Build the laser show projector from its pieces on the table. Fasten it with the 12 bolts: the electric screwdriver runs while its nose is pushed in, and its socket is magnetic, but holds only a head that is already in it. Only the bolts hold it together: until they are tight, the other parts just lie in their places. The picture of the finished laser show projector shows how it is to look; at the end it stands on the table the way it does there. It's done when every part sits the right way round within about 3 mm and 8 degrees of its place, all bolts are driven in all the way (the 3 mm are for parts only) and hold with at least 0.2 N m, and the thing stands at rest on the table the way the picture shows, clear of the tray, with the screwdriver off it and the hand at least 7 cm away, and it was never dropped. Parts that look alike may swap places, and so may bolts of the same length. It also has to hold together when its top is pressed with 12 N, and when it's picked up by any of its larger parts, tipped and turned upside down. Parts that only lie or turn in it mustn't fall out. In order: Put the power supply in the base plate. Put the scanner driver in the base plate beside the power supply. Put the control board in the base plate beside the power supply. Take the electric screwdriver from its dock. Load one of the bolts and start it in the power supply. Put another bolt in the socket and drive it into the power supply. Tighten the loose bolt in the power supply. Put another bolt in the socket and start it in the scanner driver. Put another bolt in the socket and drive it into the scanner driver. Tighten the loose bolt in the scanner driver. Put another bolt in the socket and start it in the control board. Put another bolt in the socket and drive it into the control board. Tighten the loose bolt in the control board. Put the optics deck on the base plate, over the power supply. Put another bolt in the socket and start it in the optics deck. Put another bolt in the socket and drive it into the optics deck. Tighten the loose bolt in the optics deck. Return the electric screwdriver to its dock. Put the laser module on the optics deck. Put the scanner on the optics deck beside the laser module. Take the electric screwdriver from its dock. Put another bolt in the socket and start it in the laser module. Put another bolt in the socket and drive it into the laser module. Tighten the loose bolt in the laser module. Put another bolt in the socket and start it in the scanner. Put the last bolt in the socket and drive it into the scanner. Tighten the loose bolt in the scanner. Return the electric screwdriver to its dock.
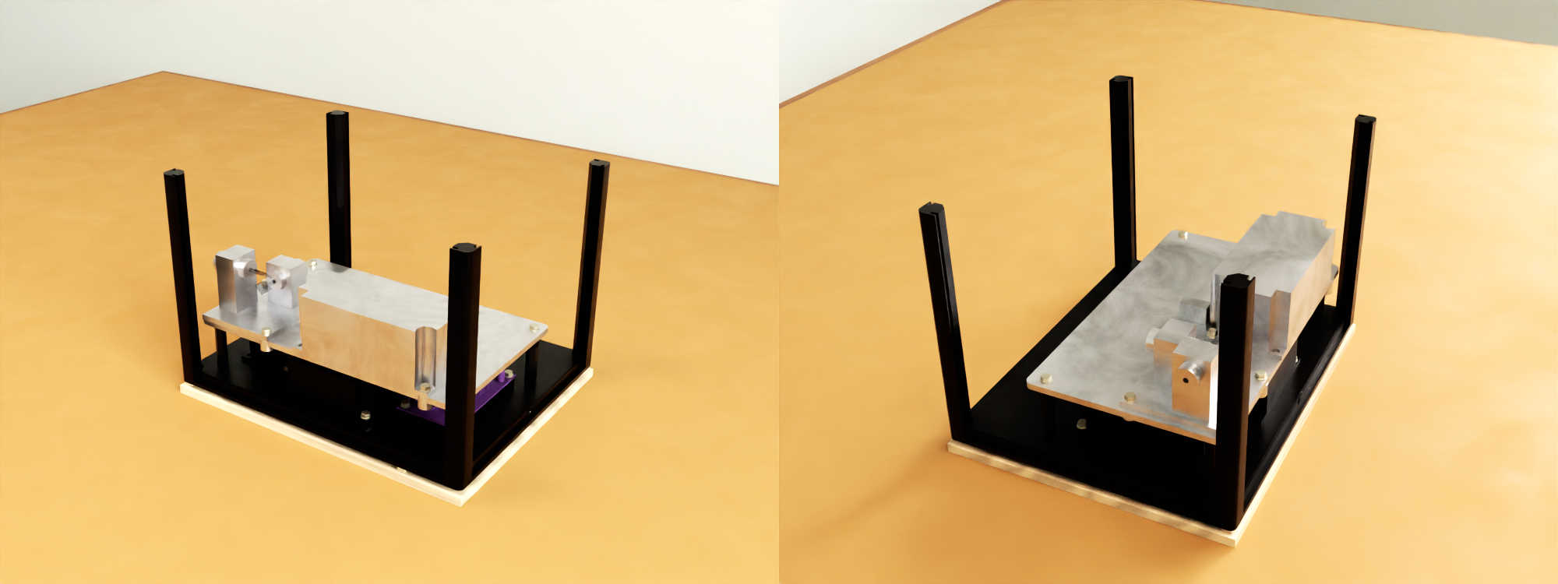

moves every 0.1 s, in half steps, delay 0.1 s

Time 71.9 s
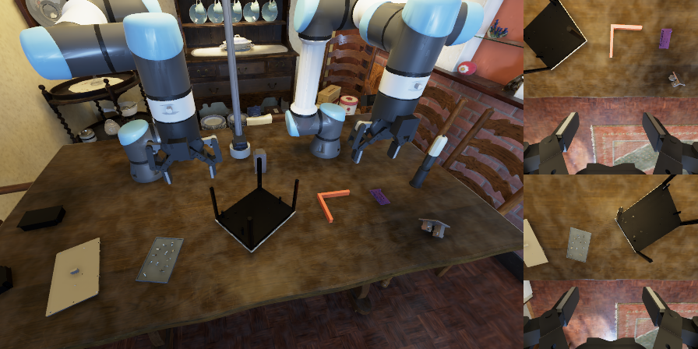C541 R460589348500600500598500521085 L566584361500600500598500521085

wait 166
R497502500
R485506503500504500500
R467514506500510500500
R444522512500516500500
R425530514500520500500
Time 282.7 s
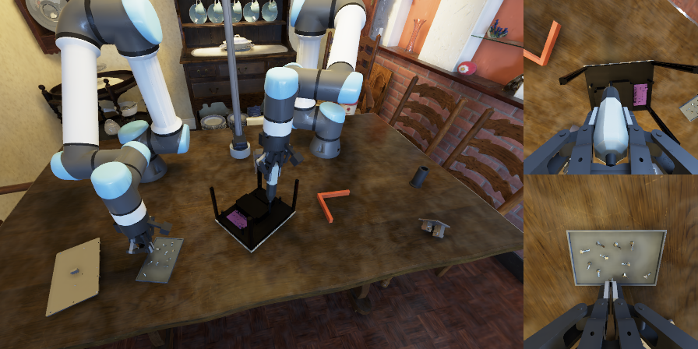C541 R414660348499600501494501400002 L508620387496600501426497433032

R511488519507492482500 L500484500
R516486525509490476500 L500470500
R519482531511488470500 L497454500
R519482533512486469500 L492448501
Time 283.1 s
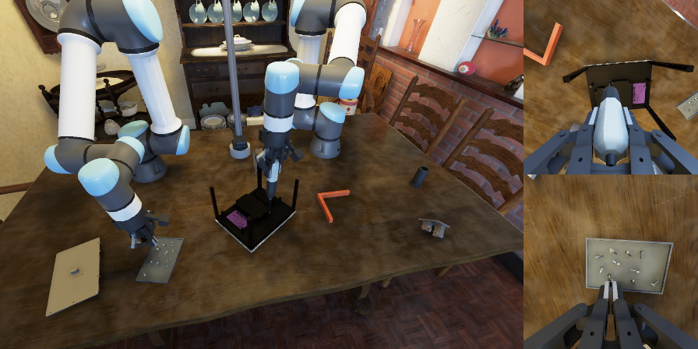C541 R417657353515599507502507400002 L508615388495600500426497433032

R519480533512486469500 L473446502
R519480533514486467500 L453446504
R521480535512486466500 L431448506
R519480533512486466500 L417450508501500498500
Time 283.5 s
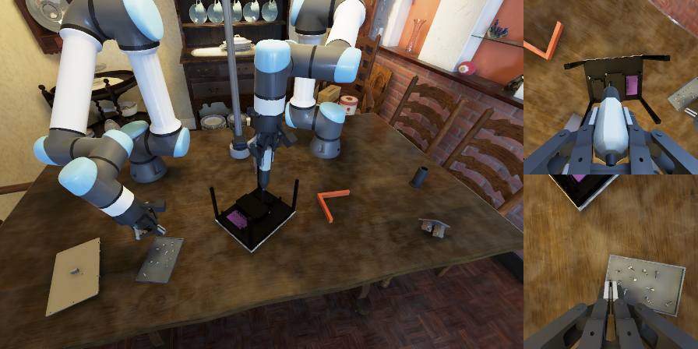C541 R421653360536592518515513402002 L498603388496600500426497433032

R519480533514486467500 L408450509
R519480533514486467500 L408450509500500500500
R521478535514486467500 L408452509
R521478535512486469500 L408454509500500500500
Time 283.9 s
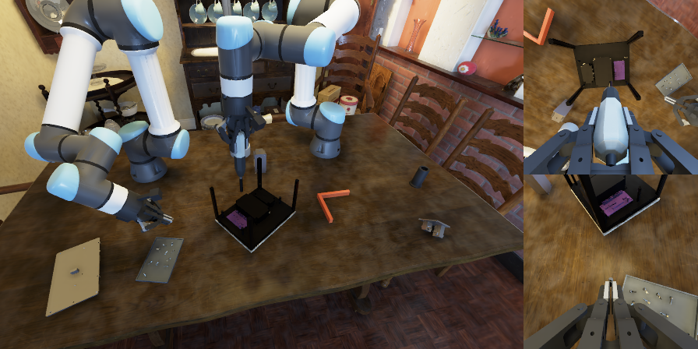C541 R426648368554579529528516405002 L478593390497600500426498433032

R519480533512486469500 L408454509
R519480533512486466500 L406450509500500500500
R519480533514486467500 L408452509500500500500
R518480535514484467500 L407454510
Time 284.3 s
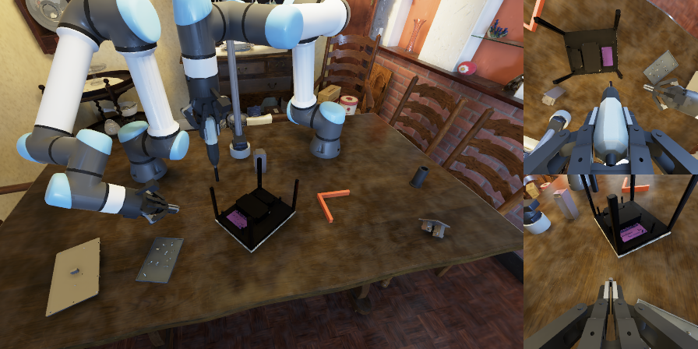C541 R430644375567562541541515410002 L459583392498600500426499433032

R518478535514484467500 L414460511500500500500
R518478535514486467500 L427470508
R518480532512486466500 L449490503500500500500
R518480532512486466500 L469506501
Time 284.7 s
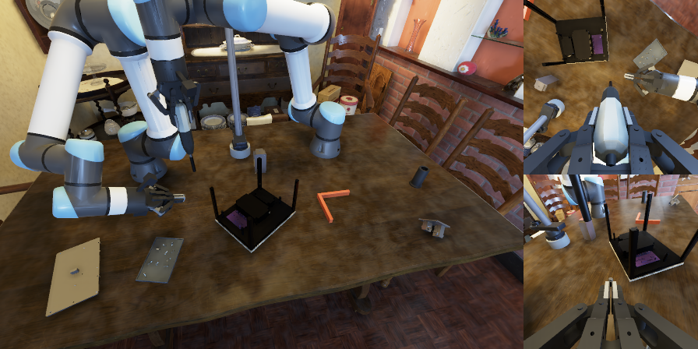C541 R434639382574541553553511416002 L443577394499600500426499433032

R518480532514486467500 L487512500
R516480534514484467500 L497510500
R515480530512486469500
R514480527511488473500
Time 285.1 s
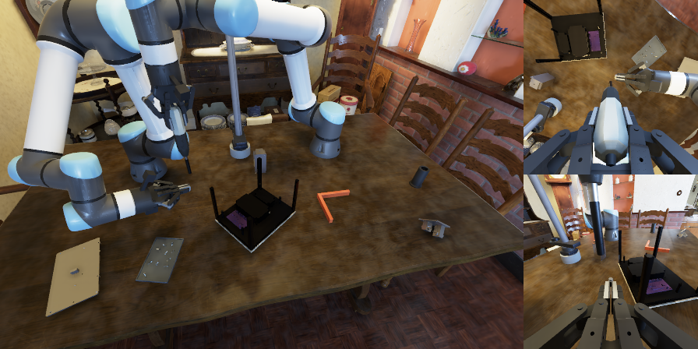C541 R438634389576519563563504423002 L441579394499600500426499433032

R509486520509490479500
R504492514506494487500
R502496507503496493500
hold
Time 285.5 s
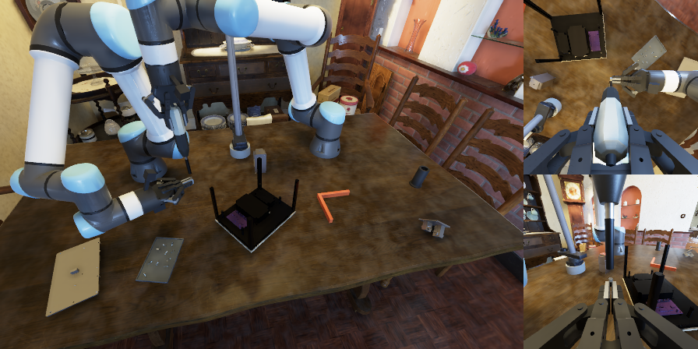C541 R439632392574508567567500426002 L441579394499600500426499433032

hold
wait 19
L500500500
L501502498
L501504498
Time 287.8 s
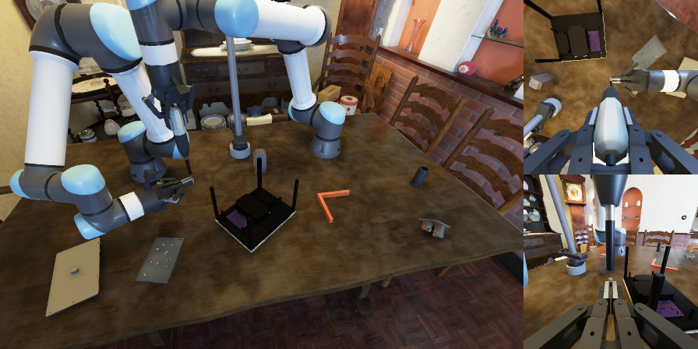C541 R439632392574508567567500426002 L441580394499600500426499433032

L500506500
L499506502
R502498501 L499504502
L500502500
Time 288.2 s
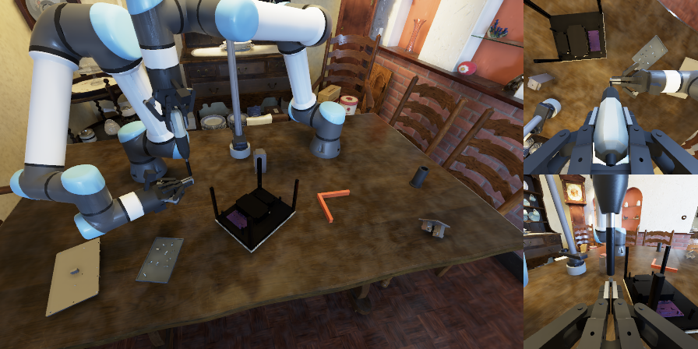C541 R439632392574508567567500426002 L441582394499600500426499433032

R500500500 L501504498
L501504498
L500502500
L500502500
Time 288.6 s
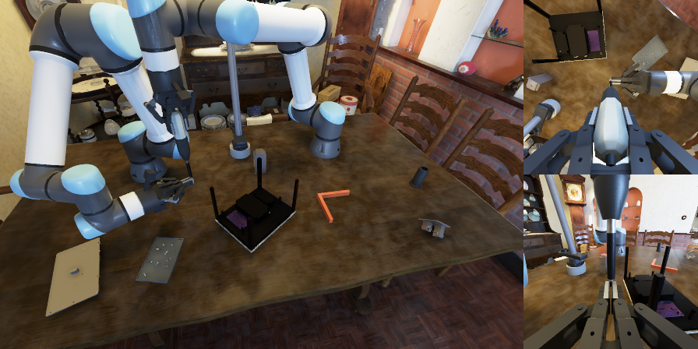C541 R439632392574508567567500426002 L441583394499600500426499433032

L500506500
L500510500
L500512500
L500510500
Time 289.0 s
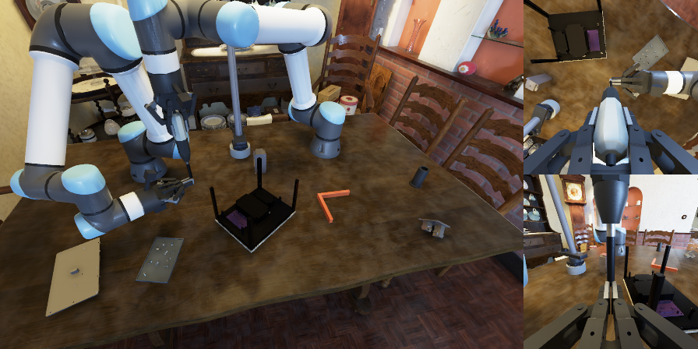C541 R439632392574508567567500426002 L441584394499600500426499433032

hold
L500502500
L500496500
L500496500
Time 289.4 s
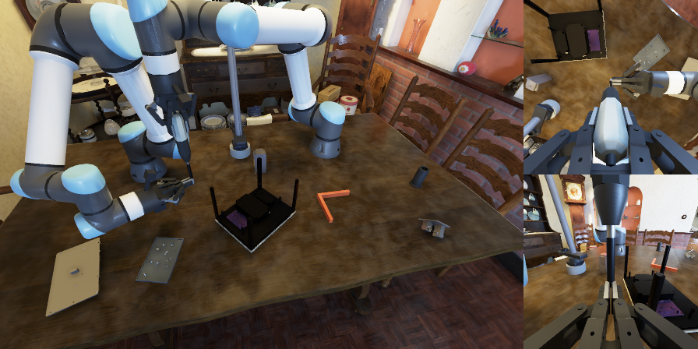C541 R439632392574508567567500426002 L441584394499600501426500433032

hold
L500498500
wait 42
R500500500500500500514
R500500500500500500507
hold
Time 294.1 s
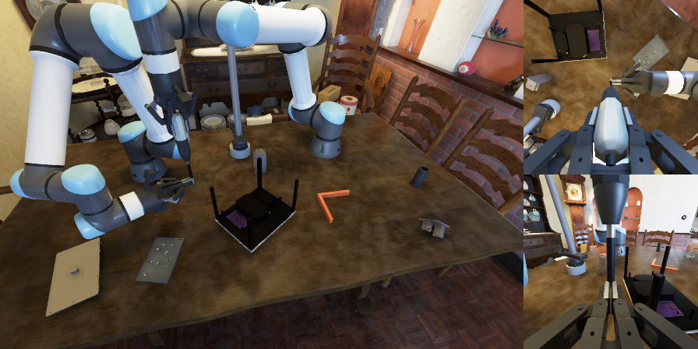C541 R439632392574508567567501426021 L441584394499600500426499433032

hold
hold
R494500495 L500490500
R484502487 L503482500
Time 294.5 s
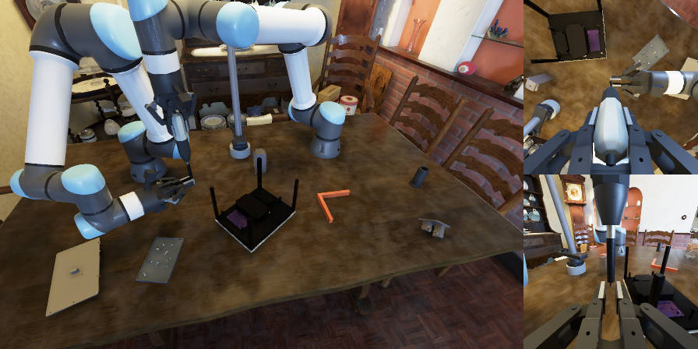C541 R439632392574508567567500426013 L441584394499600500426499433032

R472504475499502504500 L513486500
R465508464497504507497 L528498500501500498500
R466512462494506513500 L548522500
R474516466492508522500 L564544503500500497500
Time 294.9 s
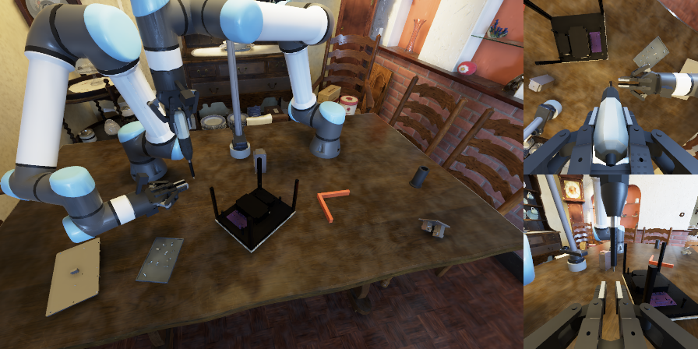C541 R432634385575513565565503424010 L448584394499600501426500433032

R480518471490512528500 L574560503500500497500
R484520475489514530500 L576566505500500497500
R488522477488514531500 L576566502500500497500
R486522476488514534500 L571564501
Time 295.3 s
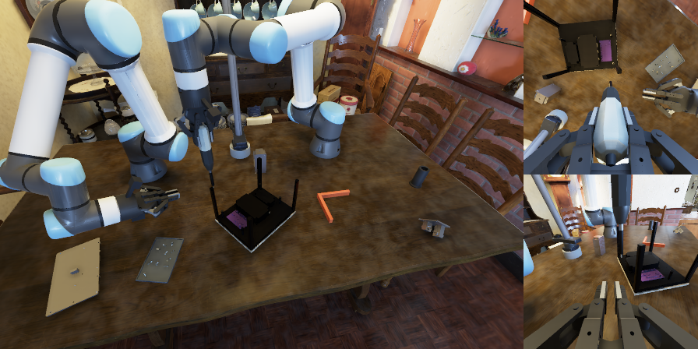C541 R429638380576531557558509419010 L461597395500600501426501433032

R485520477488514534500 L557556502501500496500
R485520477488514531500 L540546501
R486522476488514531500 L520528501
R484522475488514531500 L507516501
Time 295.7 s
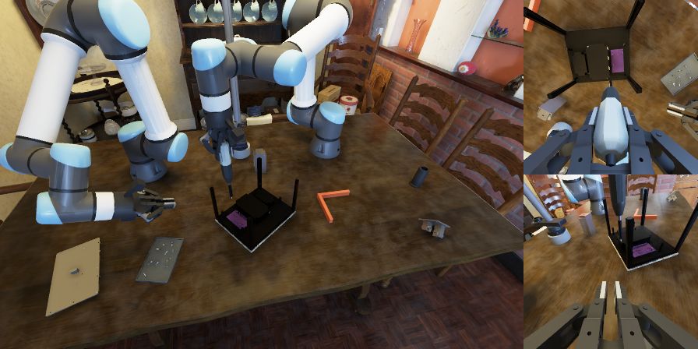C541 R425642375571552547546515413010 L472609395502600501426502433032

R484520475486514533500
R485520477488514534500 L500500500
R486520476488514534500
R486522476488516531500
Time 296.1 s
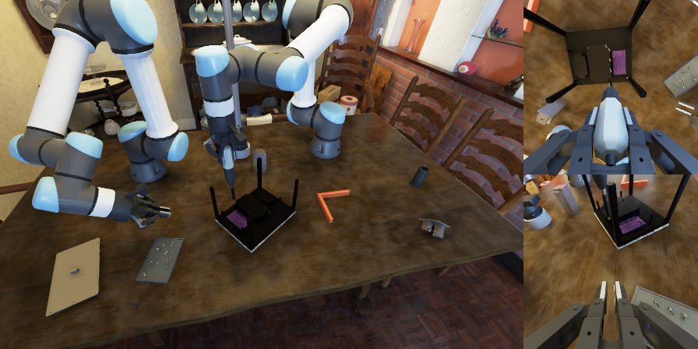C541 R422647370560572535533517407010 L473610395502600501426502433032

R483520476486516533500
R485520477486514533500
R483520476488514531500 L500498500
R482520475488514531500
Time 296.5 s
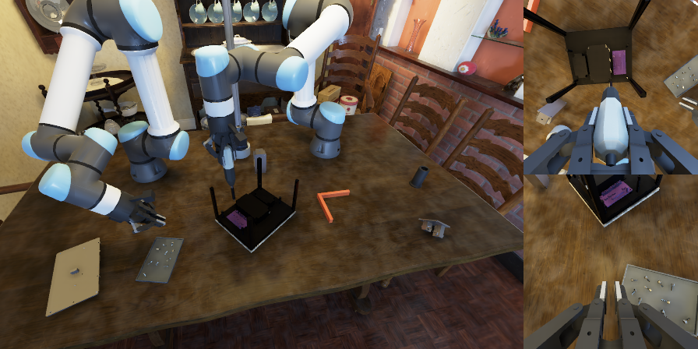C541 R418652364545586522519515403010 L473610395502600501426502433032

R483522476488514534500
R485520477488514534500
R483520476488514531500
R483520476488514531500
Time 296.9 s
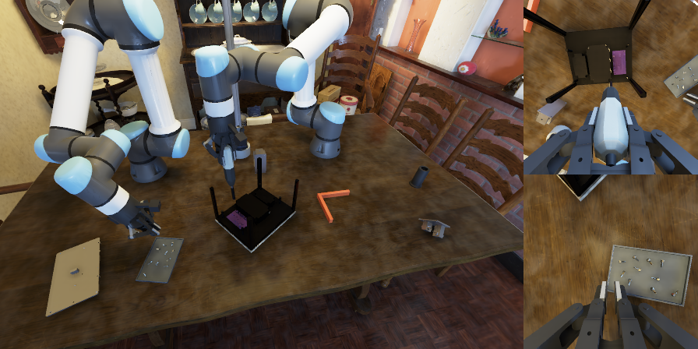C541 R414656359525596511506510401010 L473610395502600501426502433032

R485518477488512531500
R486516479489512530500
R487514484492508522500
R492510491493506515500
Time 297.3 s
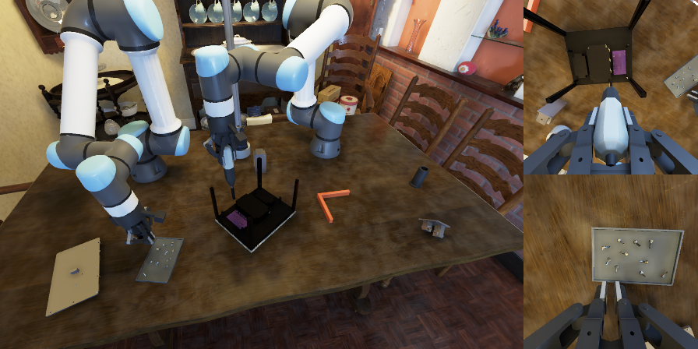C541 R411660354505600503495503400010 L473610395503600501426502433032

R497504495
hold
hold
hold
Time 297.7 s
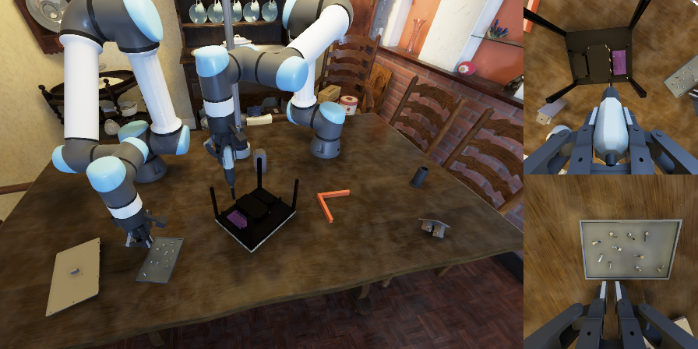C541 R410661353501600500493500400010 L473610395502600501426502433032

hold
R500500500502500501500
hold
hold
hold
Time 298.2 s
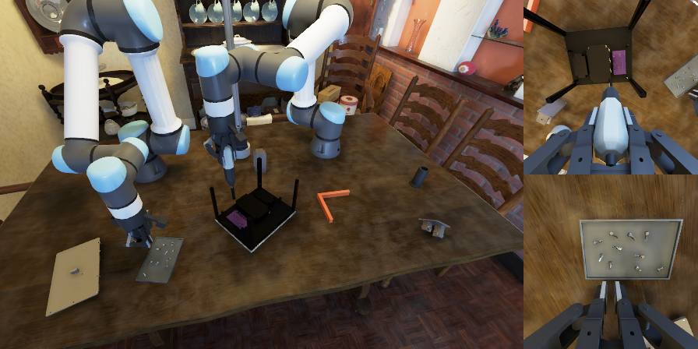C541 R410661353500600501493501400010 L473610395502600501426502433032

hold
hold
hold
hold
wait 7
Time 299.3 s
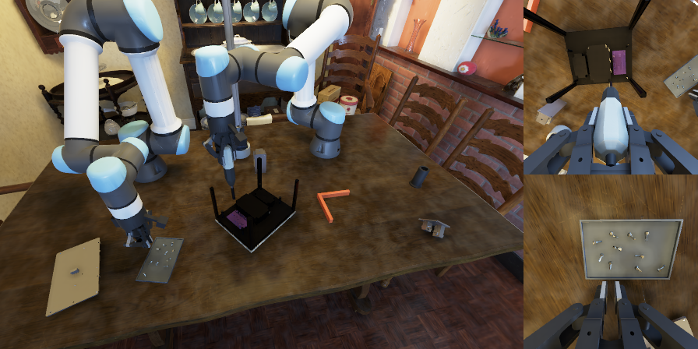C541 R410661353500600501493501400010 L473610395502600501426502433032

hold
hold
hold
hold
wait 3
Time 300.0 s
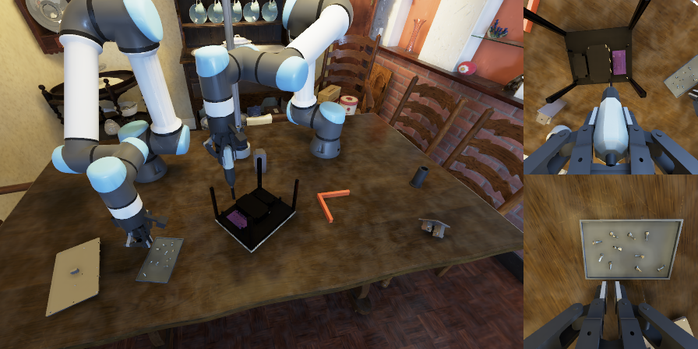C541 R410661353500600501493501400010 L473610395502600501426502433032

hold
hold
hold
hold
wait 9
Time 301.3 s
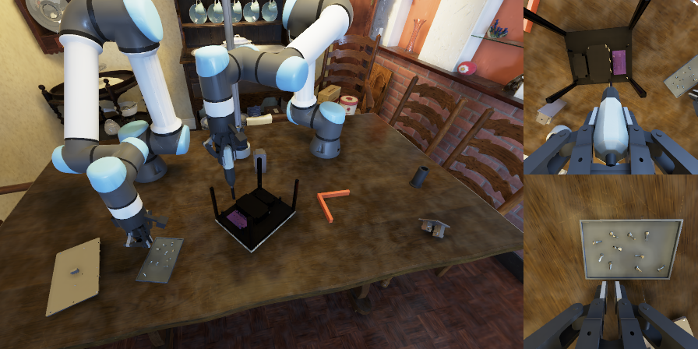C541 R410661353500600501493501400010 L473610395502600501426502433032

hold
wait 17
R502502501 L500500500
R507508501500498500500 L498502499
R512514502500494500500 L500508497
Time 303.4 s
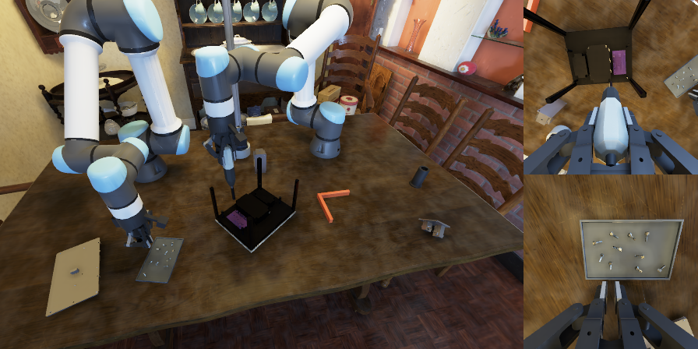C541 R411661353500600501494501400010 L473611395502600501426502433032

R514520498500492500500 L500512497
R513520497500494500500 L501514498
R508516499500496500500 L503514500
R504510501 L503512500
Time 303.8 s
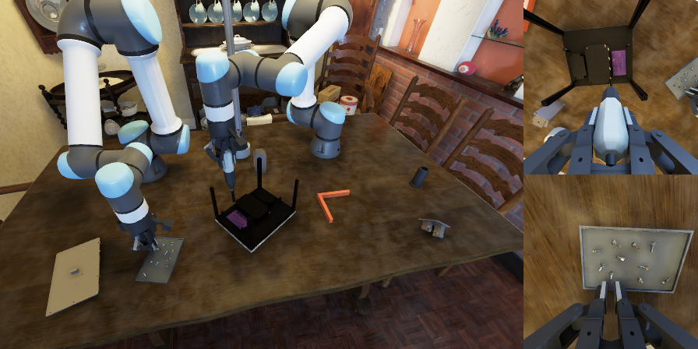C541 R413665353500600501498501400010 L473614394503600501426503433032

R503508500 L503510500
R500508500 L504508501
R500506500 L503506500
R500506500 L500504500
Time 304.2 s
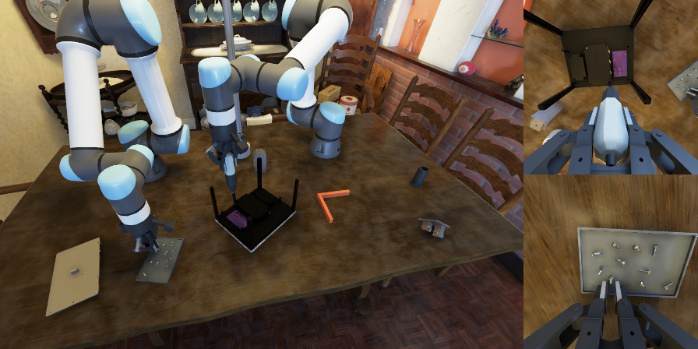C541 R413667353500600501498501400010 L474617394502600501426502433032

R500504500 L500504500
L500502500
R500502500 L500502500
hold
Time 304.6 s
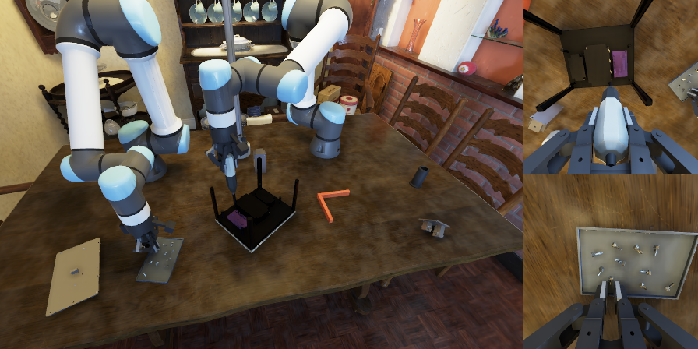C541 R413667353500600501498501400010 L474618394503600501426503433032

R500500500500500500503 L500500500
R500500500500500500503
R500500500500500500494
hold
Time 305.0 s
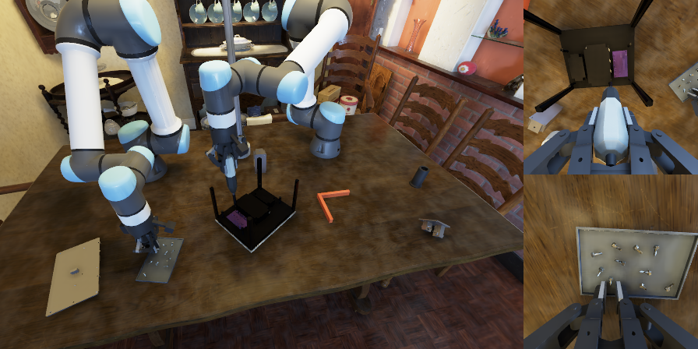C541 R413668353500600501498501400006 L474618394502600501426503433032

hold
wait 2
R503500500
R506500499499500502500
R506500499499500504500
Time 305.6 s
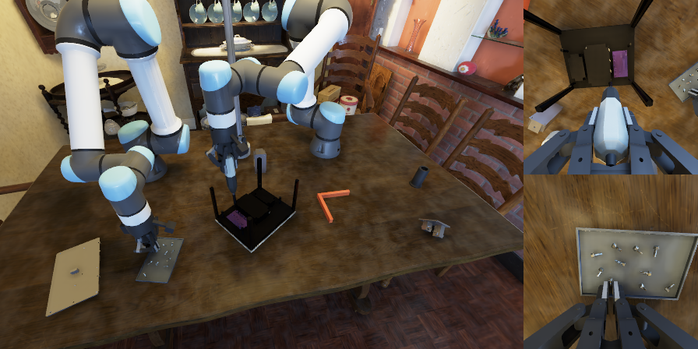C541 R414668353499600500498500400006 L474618394502600501426503433032

R504500501501500506500
R502502501
hold
hold
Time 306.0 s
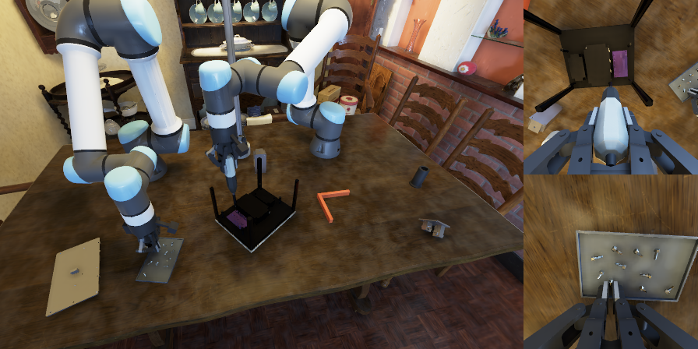C541 R415668353497600501498501400005 L474618394502600501426503433032

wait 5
L500500500
R500502500500500500495 L500504500
L500506500
R500500500 L500506500
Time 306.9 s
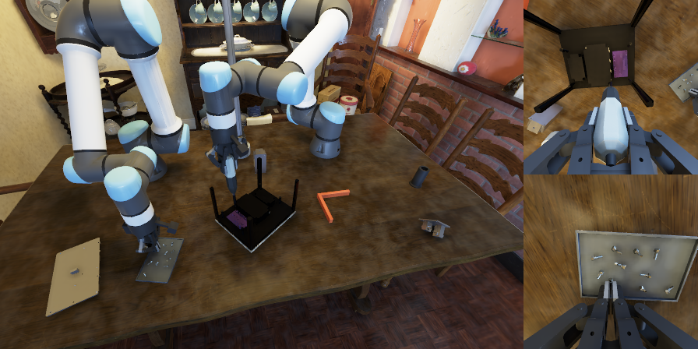C541 R415668353497600501498501400002 L474619394502600501426503433032

L500504500
L500506500
hold
hold
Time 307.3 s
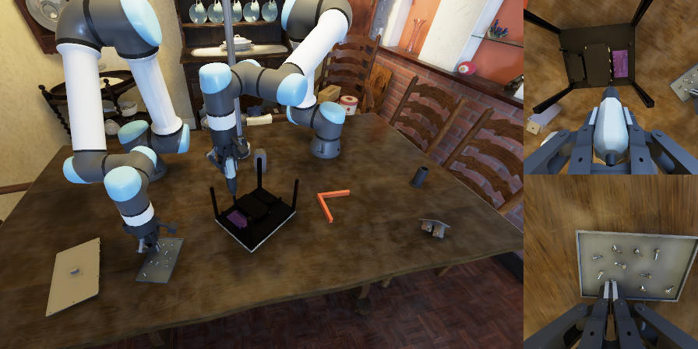C541 R415668353497600501498501400002 L474620394503600501426503433032

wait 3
R500496500 L500506500
R500484500
R500474500
R500466500
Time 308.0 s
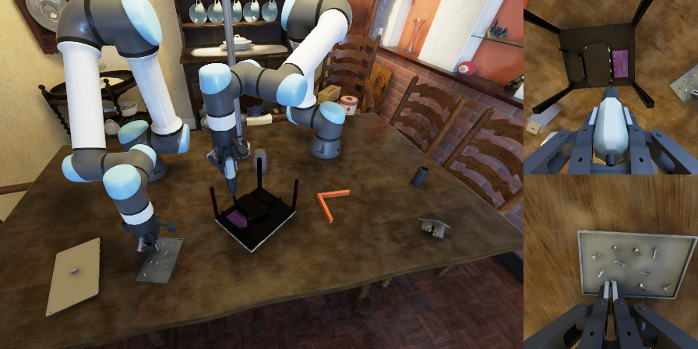C541 R415665353497600501498500400002 L474620394503600501426503433032

R500468500
R500480500
hold
hold
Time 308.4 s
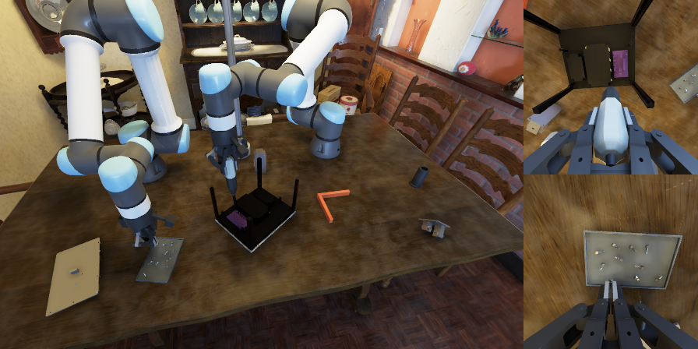C541 R415660353497600501498501400002 L474620394503600501426503433032

hold
hold
hold
hold
